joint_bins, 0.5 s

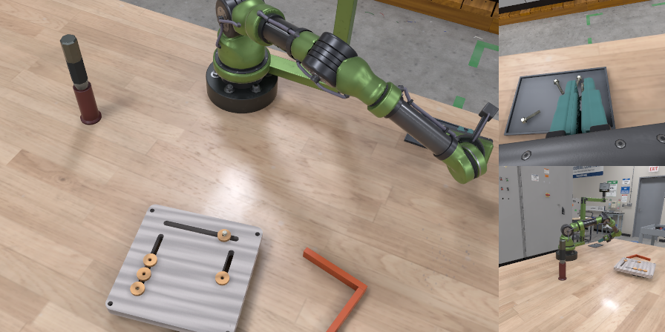R joints -54 69 39 66 -5 86 38, -39 512 47, -86 -6 -51, -7 100 0, 8. Camera 917 466 957, -57 -28 -77, -44 90 1

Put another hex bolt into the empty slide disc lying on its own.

161 71 114 173 108 129 122 1
